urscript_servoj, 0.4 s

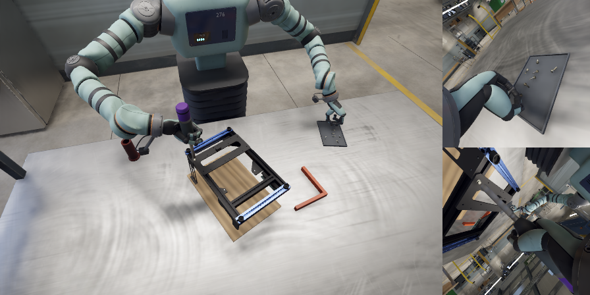R joints 63 61 -58 87 -43 55 -7, 574 -117 270, 69 69 -20, -72 66 -20, 0, tips 31 55 85, 16 28 62, 5 27 61. L joints -11 54 -2 111 38 -71 91, 378 473 10, 10 -10 -99, -73 -69 0, 0, tips 15 -35 90, 16 -46 91, 6 -37 55. Torso joints 254. Base. Camera 993 -133 744, -63 10 -77, 20 98 -4
servoj([1.1082, 1.0691, -1.0072, 1.5130, -0.7555, 0.9527, -0.1160]) # right
rq_move(255) # right
set_thumb([0.031, 0.055, 0.085]) # right
set_index([0.016, 0.028, 0.062]) # right
set_middle([0.005, 0.027, 0.061]) # right
servoj([-0.1965, 0.9383, -0.0418, 1.9307, 0.6695, -1.2339, 1.5805]) # left
rq_move(255) # left
set_thumb([0.015, -0.035, 0.090]) # left
set_index([0.016, -0.046, 0.091]) # left
set_middle([0.006, -0.037, 0.055]) # left
set_torso([0.254])
set_base([0.000, 0.000, 0.0000])

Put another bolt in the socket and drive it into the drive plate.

servoj([1.1208, 1.0807, -1.0067, 1.5208, -0.7559, 0.9568, -0.0993]) # right
set_thumb([0.028, 0.063, 0.081]) # right
set_index([0.018, 0.037, 0.043]) # right
set_middle([0.005, 0.039, 0.046]) # right
servoj([-0.2116, 0.9370, -0.0274, 1.9861, 0.6582, -1.1763, 1.5601]) # left
set_thumb([0.015, -0.036, 0.089]) # left
set_index([0.016, -0.044, 0.090]) # left
set_base([0.000, 0.000, -0.0003])
